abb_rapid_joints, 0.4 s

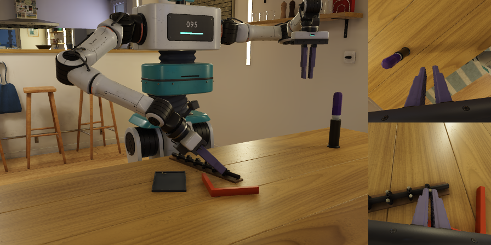R joints 53 50 -84 90 -72 36 -62, 476 -107 33, 15 70 -70, 98 -21 1, 6. L joints 78 82 -61 116 -84 106 5, 359 400 286, 0 0 -100, -50 -87 0, 15. Torso joints 398. Base. Camera 1261 -707 379, -84 51 -20, 52 86 0
T_ROB_R: MoveAbsJ [53.1,49.5,-83.9,89.8,-72.4,35.8,-61.9], vmax, fine, tool0;
T_ROB_R: g_MoveTo 6.2;
T_ROB_L: MoveAbsJ [77.9,82.1,-60.7,116.2,-83.8,106.0,4.5], vmax, fine, tool0;
T_ROB_L: g_MoveTo 15.0;
Set_torso [397.6];
Set_base [0.0,0.0,0.0];

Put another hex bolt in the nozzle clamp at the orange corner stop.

T_ROB_R: MoveAbsJ [52.8,49.3,-83.9,89.5,-72.4,35.6,-62.1], vmax, fine, tool0;
T_ROB_R: g_MoveTo 0.2;
